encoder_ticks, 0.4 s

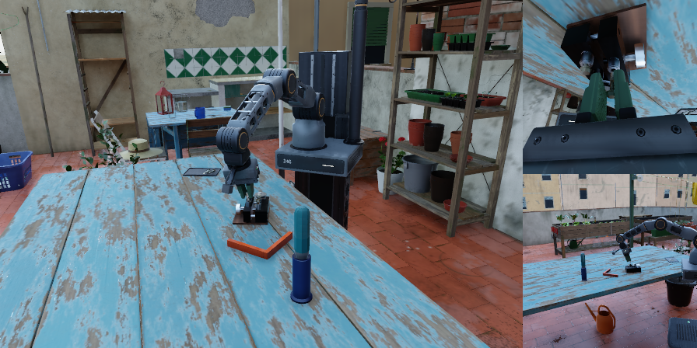R joints 2 61 57 1 82 162, 603 -12 859, -34 3 -94, 25 -96 -12, 13. Torso joints 472. Base. Camera 1533 494 1277, -85 -42 -32, -43 90 -3
2067,2737,2693,2062,2980,3893,13,472,0,0,2048

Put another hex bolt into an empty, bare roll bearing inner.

2067,2744,2683,2062,2982,3892,8,472,0,0,2048
